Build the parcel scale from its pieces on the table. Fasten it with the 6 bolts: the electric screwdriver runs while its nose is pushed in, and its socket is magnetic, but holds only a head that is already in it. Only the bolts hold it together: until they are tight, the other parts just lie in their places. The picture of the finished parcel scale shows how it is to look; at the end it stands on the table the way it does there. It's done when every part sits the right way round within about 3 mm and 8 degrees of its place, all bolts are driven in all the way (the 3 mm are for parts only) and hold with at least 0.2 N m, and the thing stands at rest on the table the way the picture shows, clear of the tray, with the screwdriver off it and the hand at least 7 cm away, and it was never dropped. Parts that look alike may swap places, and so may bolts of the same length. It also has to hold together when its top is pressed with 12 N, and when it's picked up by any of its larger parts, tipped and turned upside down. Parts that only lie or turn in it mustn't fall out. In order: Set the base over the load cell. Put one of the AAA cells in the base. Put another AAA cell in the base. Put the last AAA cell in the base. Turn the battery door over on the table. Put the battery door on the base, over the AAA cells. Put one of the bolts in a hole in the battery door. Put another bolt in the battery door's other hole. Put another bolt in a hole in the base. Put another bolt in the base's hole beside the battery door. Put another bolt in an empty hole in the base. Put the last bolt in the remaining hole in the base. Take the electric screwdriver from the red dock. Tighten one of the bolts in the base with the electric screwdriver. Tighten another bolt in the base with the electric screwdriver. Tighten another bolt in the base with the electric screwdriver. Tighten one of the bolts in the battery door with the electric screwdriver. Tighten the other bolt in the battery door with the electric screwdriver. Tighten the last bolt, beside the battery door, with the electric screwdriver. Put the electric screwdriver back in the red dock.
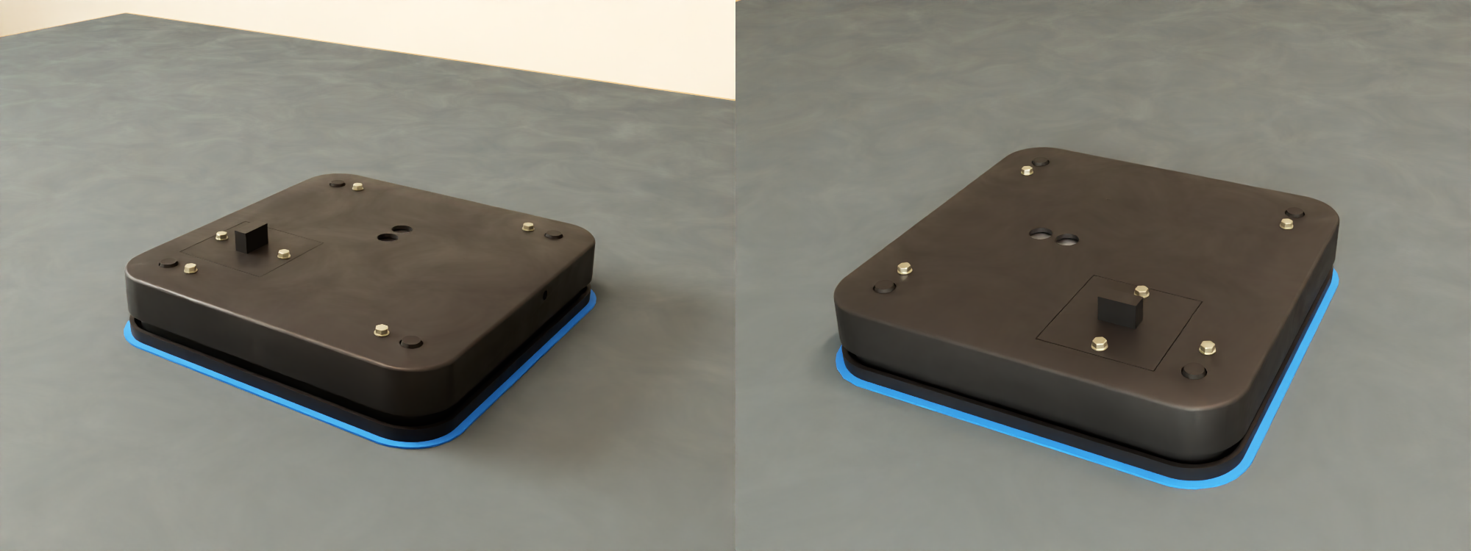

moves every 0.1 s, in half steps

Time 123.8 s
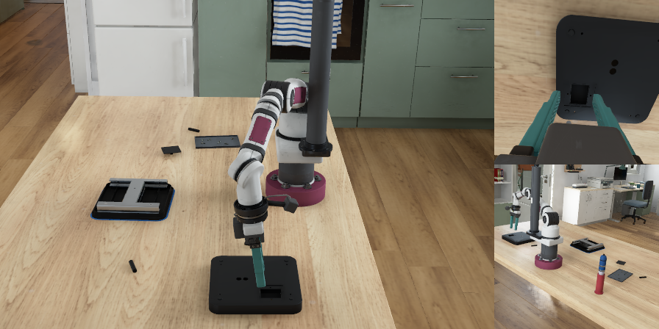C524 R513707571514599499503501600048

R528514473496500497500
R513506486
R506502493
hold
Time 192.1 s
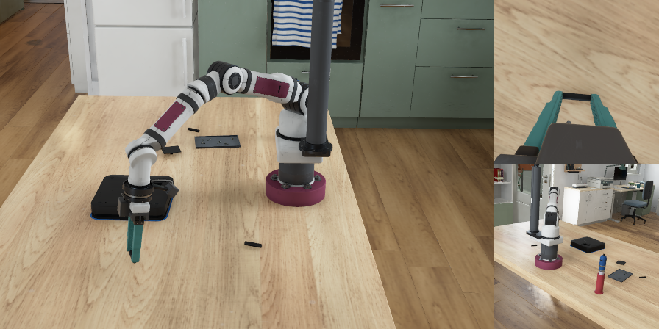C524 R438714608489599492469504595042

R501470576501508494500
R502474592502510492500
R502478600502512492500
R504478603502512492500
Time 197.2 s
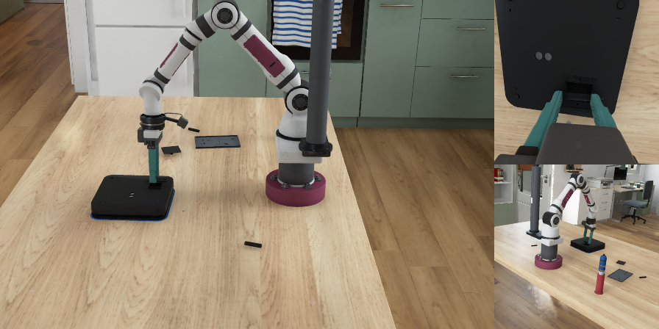C524 R439708697500599487507513599042

R500508500
R500512500
R502514500
R502514502
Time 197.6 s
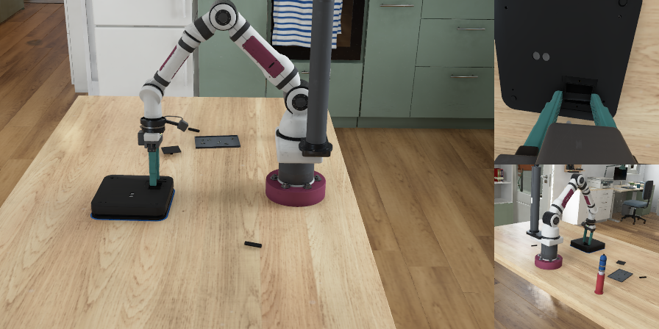C524 R440710698500599487507513599042

R502510502
R500506502502500500500
R500502502504500499500
R500502502506500499500
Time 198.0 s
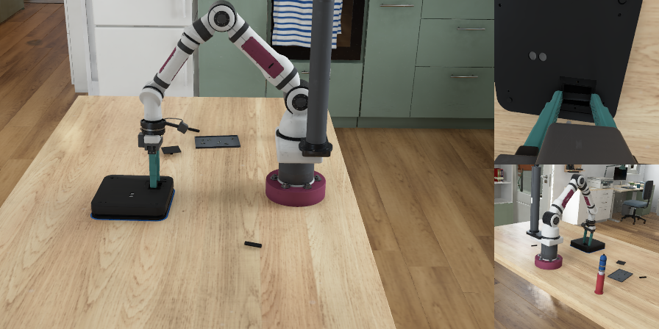C524 R440712698500599489507511599042

R500502502508500500500
R500504502508502500500
R500504500508500500500
R500504500508500500500
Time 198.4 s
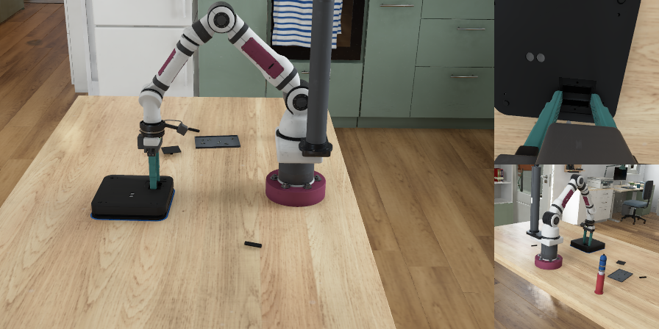C524 R440712698500600495507505600042

R500502500506500499514
R500502500504500501510
R500502500502500500500
hold
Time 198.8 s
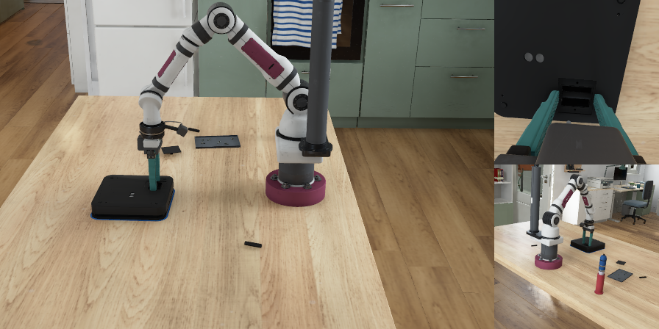C524 R440713698500600497508502600052

hold
hold
hold
hold
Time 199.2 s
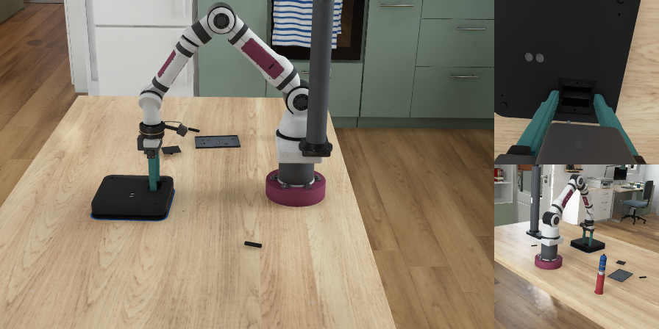C524 R440713698500600497508503600052

hold
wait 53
R500498500
R500492498
R500482500
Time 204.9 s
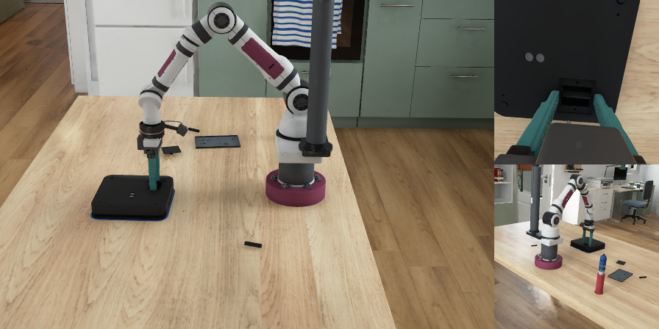C524 R440712698500600497508503600052

R501474504
R501470516502494498508
R505470534505488497500
R507478556507482495500
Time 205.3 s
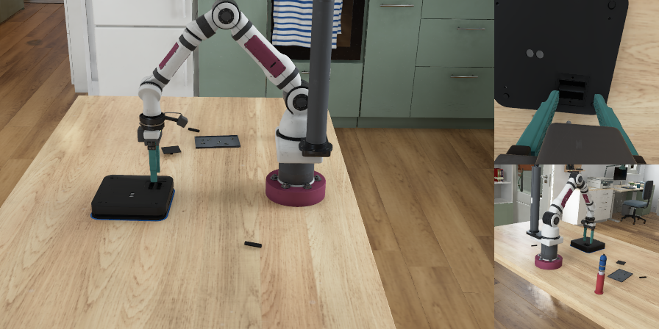C524 R440706701501600499504501600054

R510488580507476493500
R512496594509472494500
R514502603510470492500
R515506605512470490500
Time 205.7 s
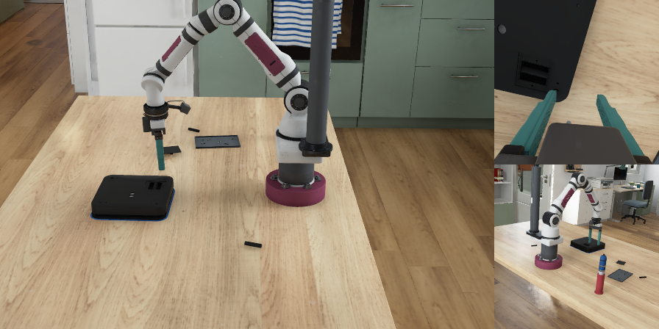C524 R442705719505600504485497599060

R513506607512470490500
R513508607510470490500
R515508607510470490500
R517508608510472490500
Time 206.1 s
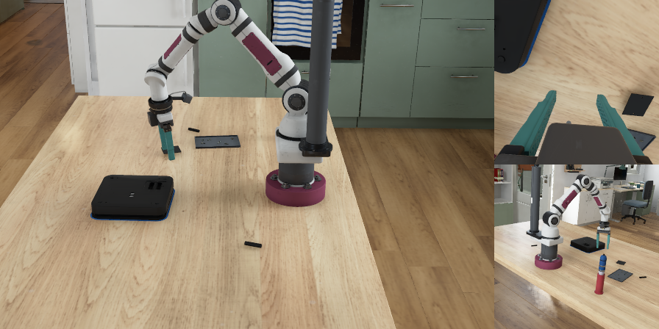C524 R445707740510599512464493593060

R517508609510474490500
R515508609510474490500
R515508609508474489500
R515508607508474489500
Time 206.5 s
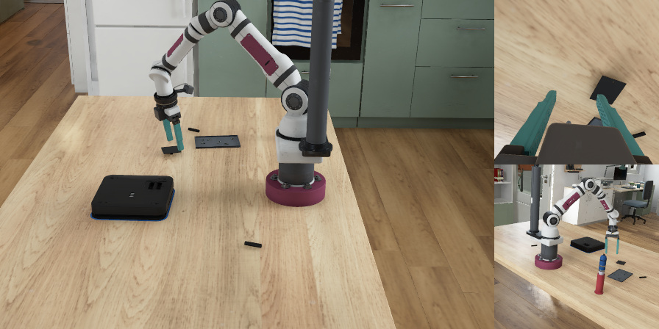C524 R448708762514597518447492584060

R515508607508474489500
R515508607508476489500
R515506607508478489500
R513508609508478489500
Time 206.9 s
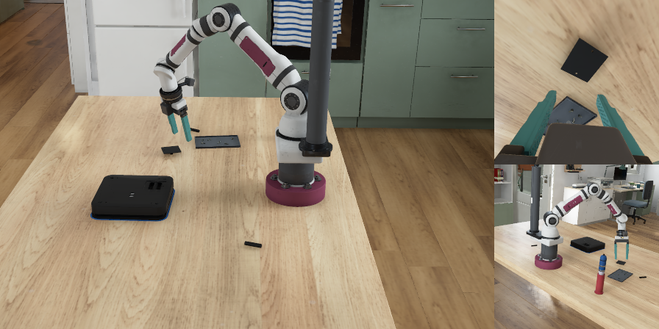C524 R452710783518595525433494574060

R511508608506478489500
R513510607506478489500
R513508609506478489500
R512508602506480491500
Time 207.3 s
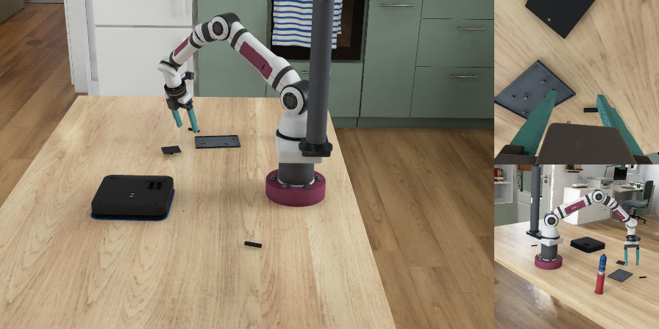C524 R454712805521593530422498562060

R508508591506482491500
R506508571506486493500
R504504550505492495500
R502502529
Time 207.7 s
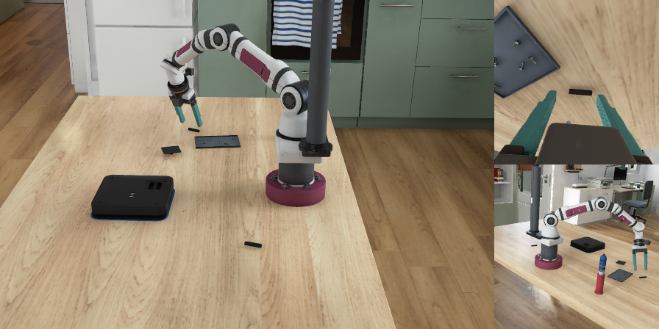C524 R456713819523591534416501555060

R500502512502496500500
hold
hold
hold
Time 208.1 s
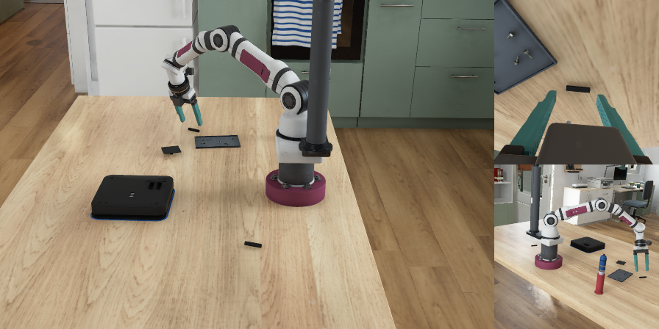C524 R456713821522591535415500553060

hold
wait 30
R502506502
R501512506500502500500
R502520509
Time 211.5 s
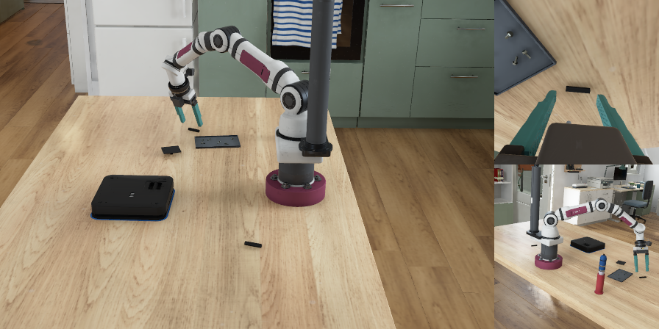C524 R456715821522591535416500554060

R506528511
R506528511
R504526509
R501518506
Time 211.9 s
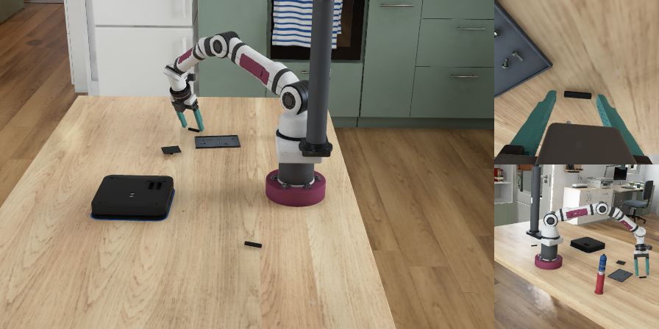C524 R457720823523591535416500554060

R501512506500502500500
hold
hold
hold
R500500500500498500460
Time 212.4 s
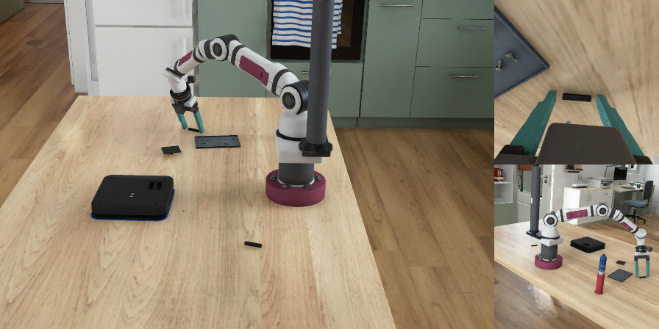C524 R457722824523591535416500555060

R500500500500498500460
R500500500500500500460
R500500500500500500460
R500500500500500500490
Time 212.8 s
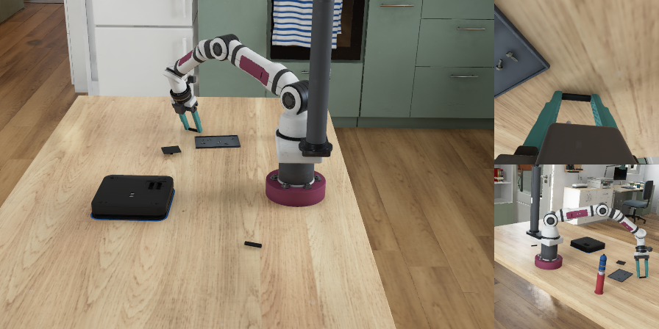C524 R457722824523591535416500554043

R500500500500500500490
R500500500500500500490
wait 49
R500498500
R498492500
R498486498
R499476494500502500500
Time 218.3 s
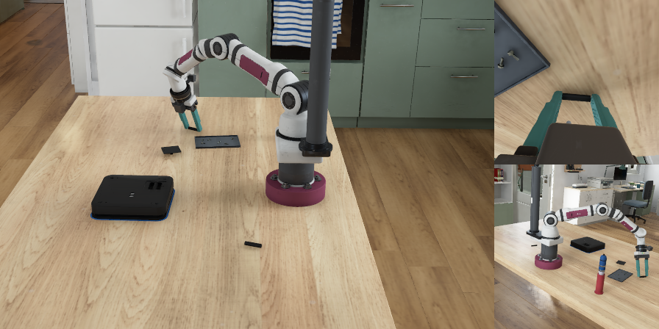C524 R457720824523591535416500554043

R501470484500504500500
R497468465500506502500
R493472444499510506500
R492480421498514508500
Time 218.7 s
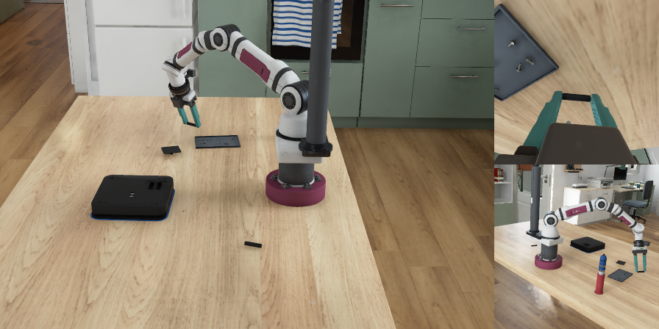C524 R456714817522591534418498558043

R491486404498518510500
R488488396496520509500
R487488393496520511500
R487488391496520511500
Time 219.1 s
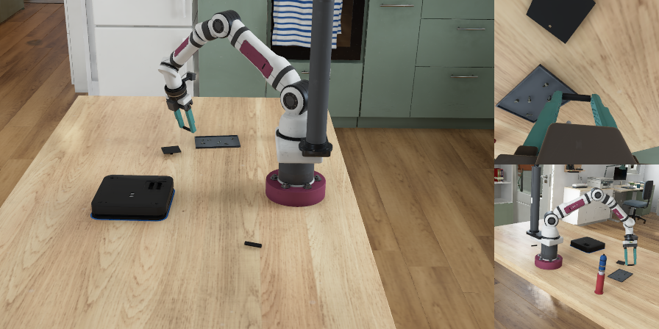C524 R454711797519593532427492568043

R487488391496522511500
R487488391494522509500
R487486391494522509500
R487488391494524511500
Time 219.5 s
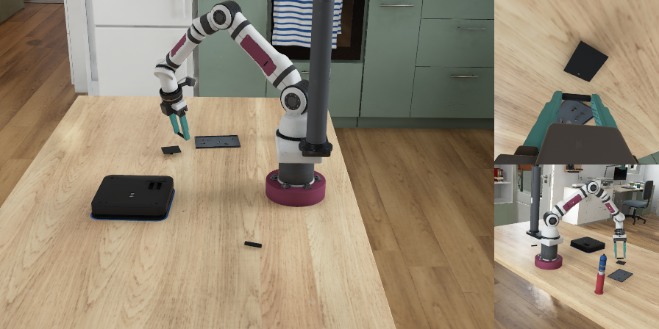C524 R451708775516595527438488578043

R487488391494524511500
R487488391494524511500
R487490391494524511500
R485492391494526511500
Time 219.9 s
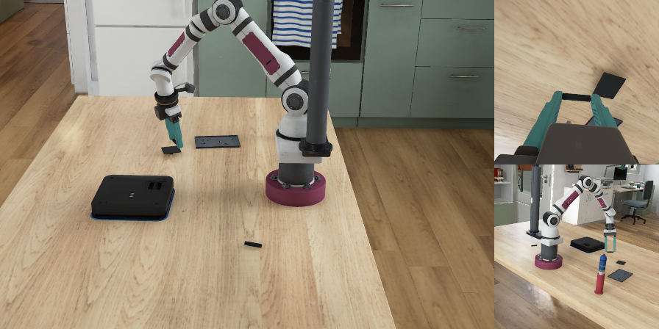C524 R448705754512597523453485587043

R485494391494528511500
R487494391491528513500
R487496391491528513500
R487500391492528511500
